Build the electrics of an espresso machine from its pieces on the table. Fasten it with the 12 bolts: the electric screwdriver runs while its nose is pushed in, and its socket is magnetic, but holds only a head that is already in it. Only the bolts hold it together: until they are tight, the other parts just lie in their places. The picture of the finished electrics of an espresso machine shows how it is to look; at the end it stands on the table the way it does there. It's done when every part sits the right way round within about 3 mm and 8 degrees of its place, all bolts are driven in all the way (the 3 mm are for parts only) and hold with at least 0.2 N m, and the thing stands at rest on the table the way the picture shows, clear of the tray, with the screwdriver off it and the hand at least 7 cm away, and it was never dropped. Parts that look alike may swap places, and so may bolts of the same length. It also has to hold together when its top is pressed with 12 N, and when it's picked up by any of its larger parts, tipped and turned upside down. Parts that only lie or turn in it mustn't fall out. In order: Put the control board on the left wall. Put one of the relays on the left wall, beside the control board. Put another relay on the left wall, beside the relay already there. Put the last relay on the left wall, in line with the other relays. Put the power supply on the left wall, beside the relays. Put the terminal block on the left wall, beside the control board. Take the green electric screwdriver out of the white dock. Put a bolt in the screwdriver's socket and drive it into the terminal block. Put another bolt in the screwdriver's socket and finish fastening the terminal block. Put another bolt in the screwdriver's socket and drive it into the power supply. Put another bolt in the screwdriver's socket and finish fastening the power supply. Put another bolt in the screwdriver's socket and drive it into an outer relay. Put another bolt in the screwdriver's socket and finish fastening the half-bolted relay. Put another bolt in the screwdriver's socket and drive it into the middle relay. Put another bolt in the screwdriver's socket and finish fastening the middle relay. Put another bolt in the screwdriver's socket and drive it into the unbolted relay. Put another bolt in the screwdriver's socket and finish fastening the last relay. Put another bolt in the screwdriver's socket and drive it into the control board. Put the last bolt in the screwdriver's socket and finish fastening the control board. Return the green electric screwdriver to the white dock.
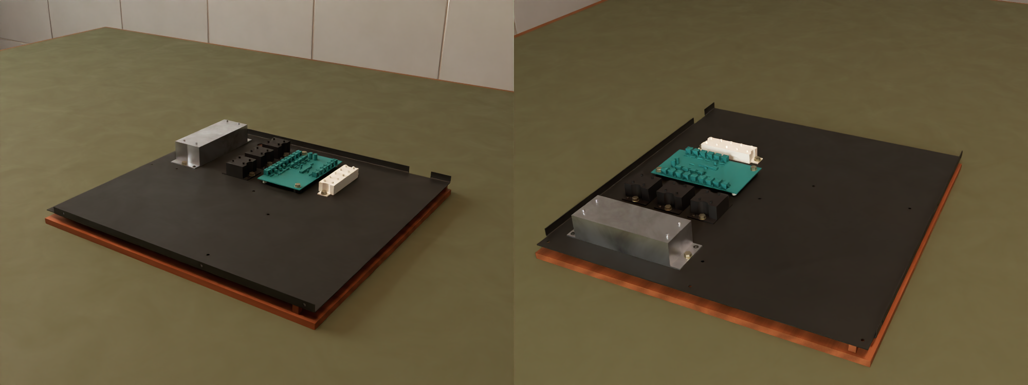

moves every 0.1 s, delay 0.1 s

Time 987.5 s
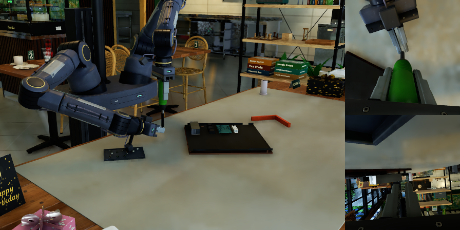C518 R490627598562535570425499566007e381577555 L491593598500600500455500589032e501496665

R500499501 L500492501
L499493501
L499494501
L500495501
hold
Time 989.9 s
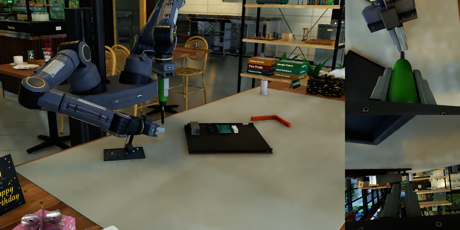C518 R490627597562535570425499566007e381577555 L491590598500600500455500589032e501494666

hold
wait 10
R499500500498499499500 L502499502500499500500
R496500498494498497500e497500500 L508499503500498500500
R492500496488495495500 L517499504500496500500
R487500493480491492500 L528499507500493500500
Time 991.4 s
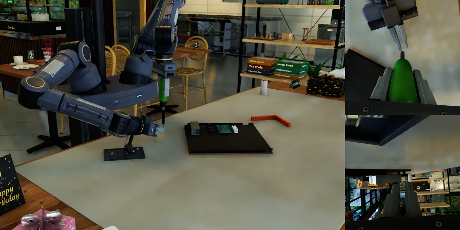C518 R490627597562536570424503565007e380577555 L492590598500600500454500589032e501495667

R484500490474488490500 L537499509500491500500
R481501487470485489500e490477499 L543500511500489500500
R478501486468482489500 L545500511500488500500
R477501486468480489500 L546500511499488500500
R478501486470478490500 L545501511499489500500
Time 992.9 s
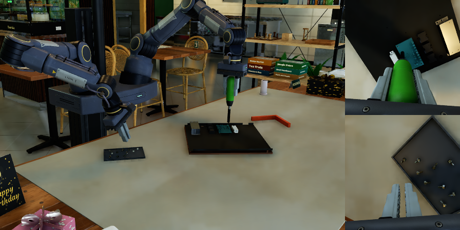C518 R455628573522595521468527409007e370539557 L563594612499600499412499547032e524510675

R479500485483470505500e504486501 L509506503500498499500
R482504488486474505500 L503505502
R487508491490482505500
R492510495494489503500
R496509499497495501500
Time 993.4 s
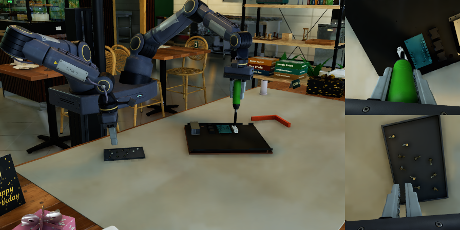C518 R446630566509600503510502401007e372535557 L566597612499600500410499544032e525511674

R498506501 L499498501
hold
hold
hold
hold
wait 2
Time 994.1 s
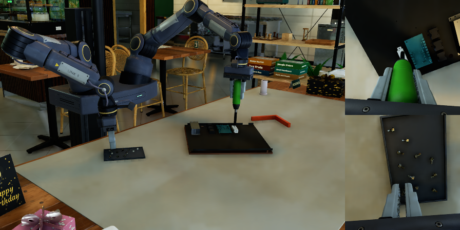C518 R445633565508600501515500401007e372536557 L566597612499600500410499544032e525511674

hold
hold
hold
hold
hold
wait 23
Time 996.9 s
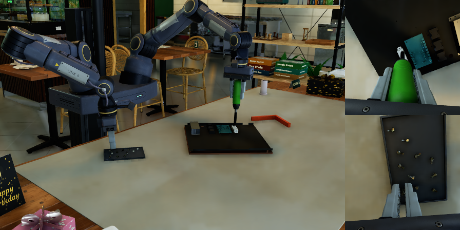C518 R445633565508600501515500401007e372536557 L566597612499600500410499544032e525511674

hold
hold
hold
hold
hold
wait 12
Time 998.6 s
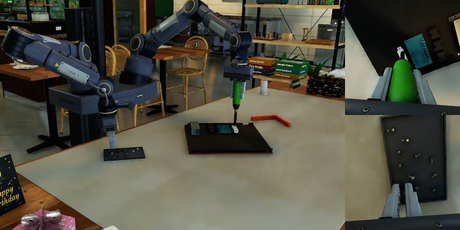C518 R445633565508600501515500401007e372536557 L566597612499600500410499544032e525511674

hold
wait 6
R500500501 L500497500
R500501501 L502495499
R499503501500499500500 L503495497
R499505501 L503497496
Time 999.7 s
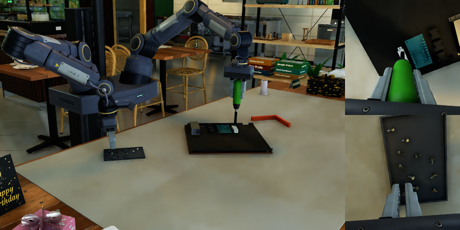C518 R445633565508600501515500401007e373536557 L567596612499600500410499545032e525512674

R499506501500499500500e500508498 L502500496
R500505501 L501502499
R500504501 L500502500
R500502501
R500501501
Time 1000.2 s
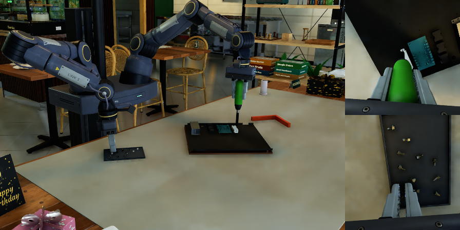C518 R445636565508600502516500401007e373539556 L568597610499600500410499545032e526514672

hold
hold
hold
hold
hold
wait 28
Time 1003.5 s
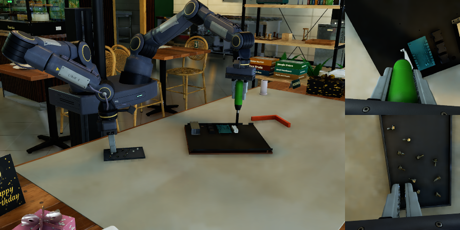C518 R445636565508600501516500401007e373539556 L568597610499600500410499545032e526514672

hold
hold
hold
hold
hold
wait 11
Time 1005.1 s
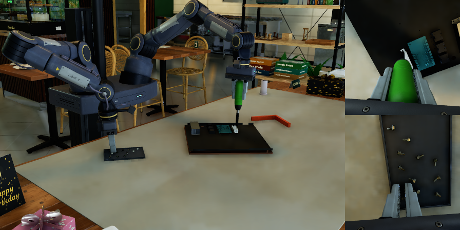C518 R445636565508600501516500401007e373539556 L568597610499600500410499545032e526514672

hold
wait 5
R499500501500500500492
L500500501
L500501501
L500503501
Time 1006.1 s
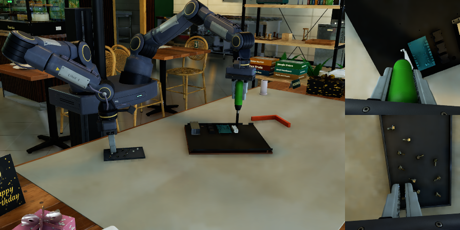C518 R445636565508600501516500401007e373539556 L568597610499600500410499545032e526514672

L499506501
L499507501
L499506501
L499503501
L499502501
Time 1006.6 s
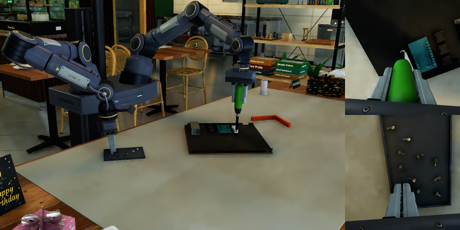C518 R445636565508600502516500401001e373539556 L568601610499600500410499544032e526515671

L500501501
L500501501
L500501501
L500501501
L500501501
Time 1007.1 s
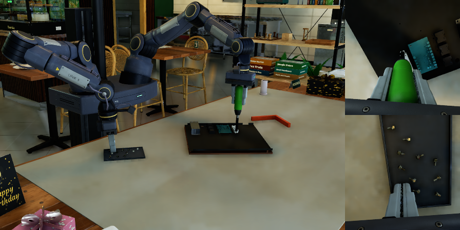C518 R445636565508600501516500401001e373539556 L568602610499600500410499544032e527516671

hold
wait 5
R500499501 L499499501
R500497501
R500493501 L499500501
R500489501 L499502501
